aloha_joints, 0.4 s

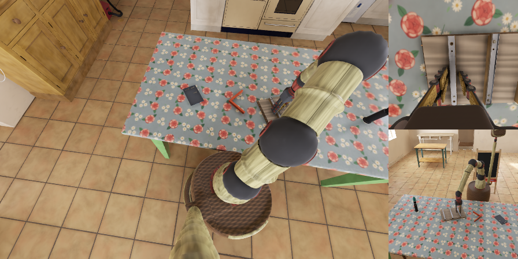R joints 58 21 36 85 1 38 -53, 344 -492 799, 1 0 -100, -9 -100 0, 30. Torso joints 155. Base. Camera 31 166 1623, 38 -13 -91, -31 -95 0
[1.004, 0.373, 0.625, 1.484, 0.016, 0.655, -0.921, 0.23, 0.155, 0.000, 0.000, 0.000]

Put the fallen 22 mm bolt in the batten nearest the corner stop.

[1.004, 0.354, 0.618, 1.494, 0.016, 0.671, -0.921, 0.23, 0.155, 0.000, 0.000, 0.000]
